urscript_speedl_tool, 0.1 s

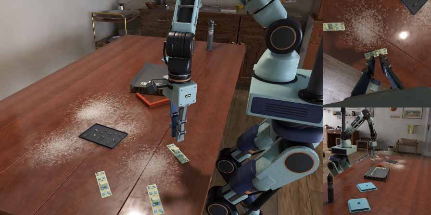R 48 478 685, -1 100 0, -46 0 89, 18. Base. Camera 554, 0 49 87, 100 0 0

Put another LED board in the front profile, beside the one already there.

speedl(in_tool([0.008, 0.005, 0.070, 0.00, 0.00, 0.00]), a=5)
rq_move(222)
set_base([0.000, 0.000, 0.00])
